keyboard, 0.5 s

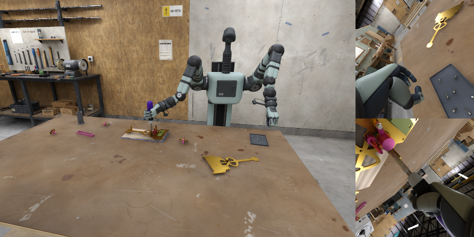R -217 377 1096, -98 17 7, -4 18 -98, 0, tips 30 55 85, 17 30 59, 5 30 59, -8 26 55. L 526 427 1029, 0 100 0, 5 0 100, 5, tips 14 -27 91, 15 -53 92, 6 -37 62, -8 -34 55. Base. Camera 526, 0 34 94, 100 0 0

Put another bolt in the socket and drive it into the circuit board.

R> a1 r12 thumb 0 -1 1 ring -1 0 2 L> a1 f1 w1 q2
